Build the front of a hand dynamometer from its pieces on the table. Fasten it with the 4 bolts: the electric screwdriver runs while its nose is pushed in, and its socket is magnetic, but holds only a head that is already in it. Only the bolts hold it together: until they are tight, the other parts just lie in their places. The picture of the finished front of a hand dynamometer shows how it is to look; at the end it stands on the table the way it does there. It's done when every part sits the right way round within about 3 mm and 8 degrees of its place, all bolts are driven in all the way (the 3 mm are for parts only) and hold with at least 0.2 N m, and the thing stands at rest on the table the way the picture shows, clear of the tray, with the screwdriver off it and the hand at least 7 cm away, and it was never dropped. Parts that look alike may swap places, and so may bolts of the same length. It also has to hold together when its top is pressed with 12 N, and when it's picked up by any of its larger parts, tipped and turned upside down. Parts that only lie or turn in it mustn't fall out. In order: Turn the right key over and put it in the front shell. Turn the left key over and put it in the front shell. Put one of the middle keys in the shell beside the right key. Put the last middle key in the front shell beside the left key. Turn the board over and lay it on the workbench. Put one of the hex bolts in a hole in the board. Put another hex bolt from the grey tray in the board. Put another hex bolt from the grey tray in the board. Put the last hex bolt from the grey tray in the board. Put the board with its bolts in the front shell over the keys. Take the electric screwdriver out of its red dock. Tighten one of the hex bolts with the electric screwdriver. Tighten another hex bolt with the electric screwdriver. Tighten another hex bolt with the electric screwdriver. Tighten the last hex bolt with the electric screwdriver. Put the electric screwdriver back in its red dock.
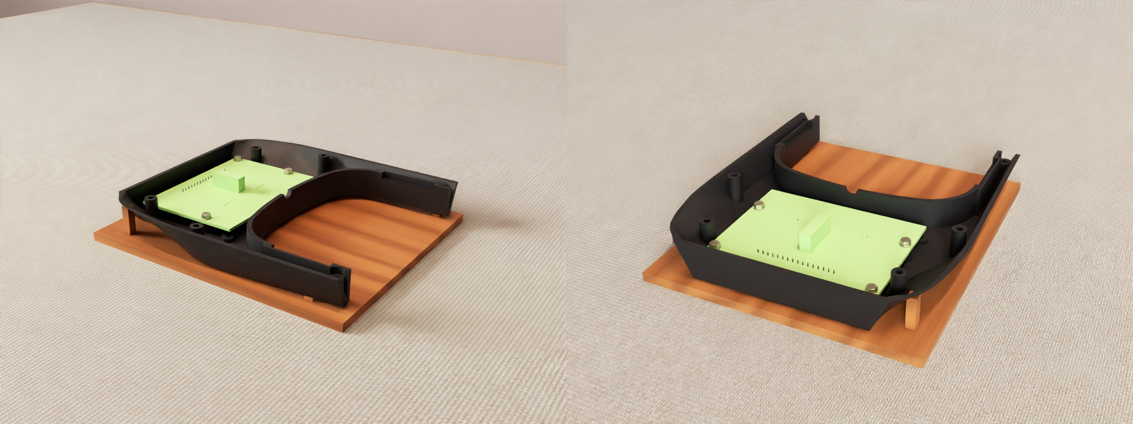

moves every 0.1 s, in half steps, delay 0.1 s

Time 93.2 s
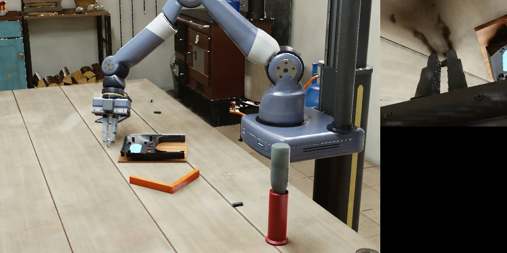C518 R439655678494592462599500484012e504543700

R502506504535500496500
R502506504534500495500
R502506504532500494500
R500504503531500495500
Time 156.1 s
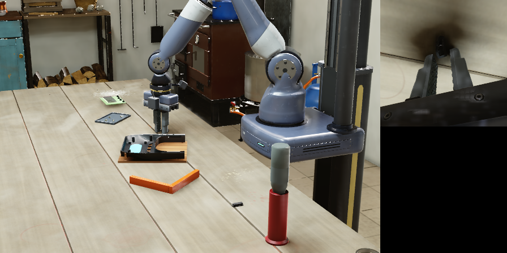C518 R478656707500600500579500438020e522526703

R502492501500470500518
R504492505500454500500
R507496508500442500500
R507498508500436500500
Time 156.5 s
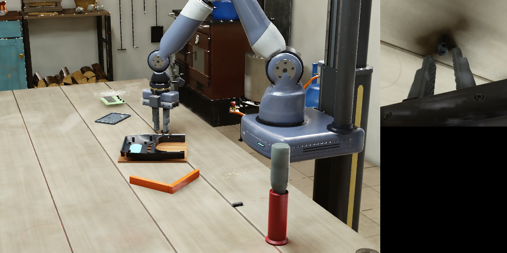C518 R478655708500600500594500467038e523525704

R506496505500434500500
R508494503498434499500
R508496503498434499500
R505496506499438502500
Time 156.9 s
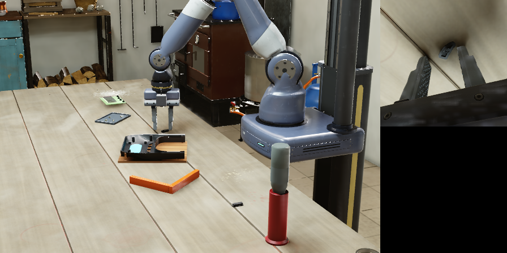C518 R480654708501600499600499509038e524525704

R505496506499444502500
R504498505500460500500
R502500504500474500500
R500500503500488500500
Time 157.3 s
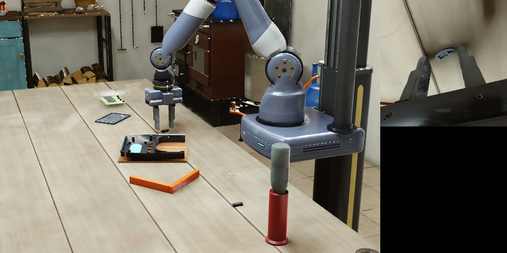C518 R480654710501600499589500546038e525524705

hold
R502500501500500500500
hold
hold
R500498500
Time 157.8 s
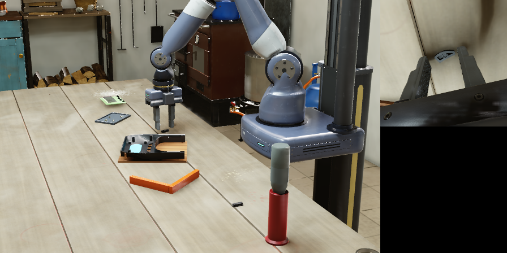C518 R480654710501600499588500547038e525524705

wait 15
R503502500
R503504500502498501495
R503506500
R504506501
R504506501
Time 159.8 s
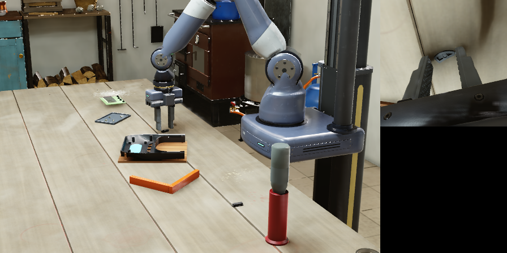C518 R481655710500600500588500548033e524525705

R503506500
hold
hold
R500500500
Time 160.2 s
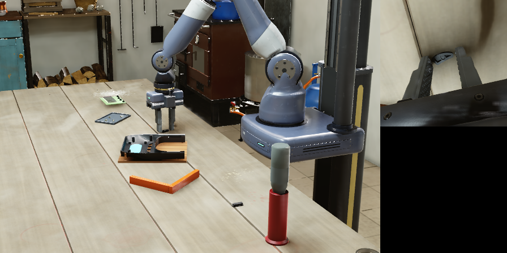C518 R481656710500600500588500548033e524525705

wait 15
R502500501502500501497
hold
R501498498500500500497
hold
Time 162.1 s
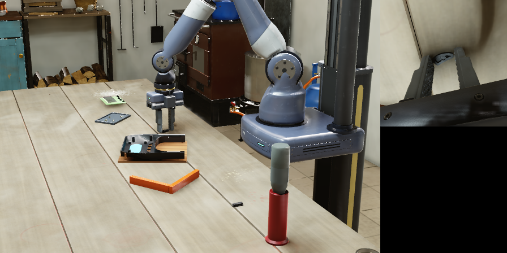C518 R481656710500600500588500548028e524525704

R500500500500500500497
hold
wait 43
R501492498
R499484494500498500500
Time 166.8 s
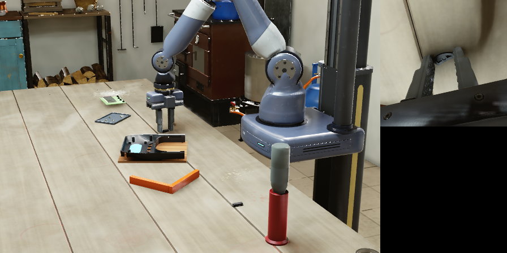C518 R481655709500600500588500548028e524525704

R493472480500490500500
R488462462500482500500
R485462442500472500500
R483466425500464500500
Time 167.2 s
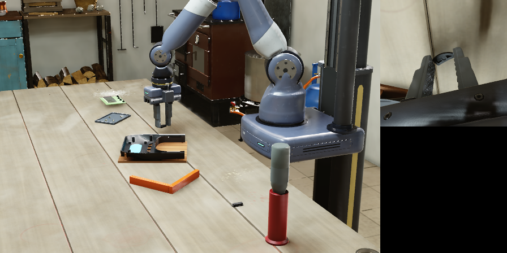C518 R478648699500600500579500562028e528522700

R477476409500458500500
R476486401500456500500
R478500407500458500500
R481512417498462499500
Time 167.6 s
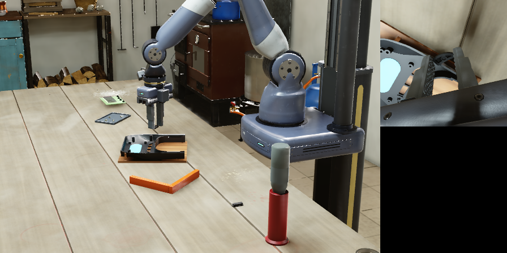C518 R474646681500600501558499582028e528523690

R486518438498472499500
R494516458500482500500
R497510478499490502500
hold
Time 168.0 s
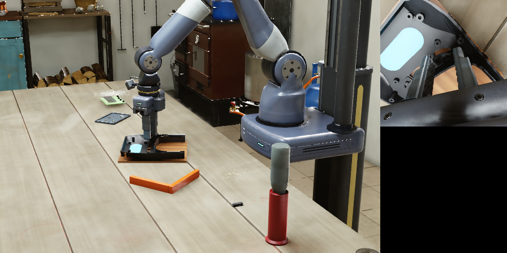C518 R471649671500600501544499590028e524526685

hold
R502498501
hold
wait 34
R503502500
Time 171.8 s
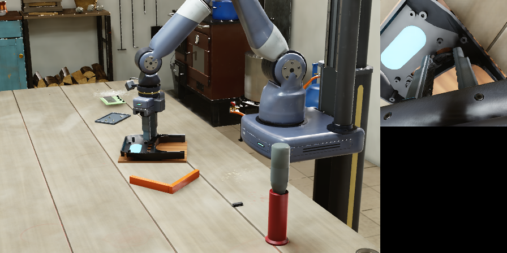C518 R471649671500600501544499590028e524526685

R503504500
R504508501
R504512501
R504512501
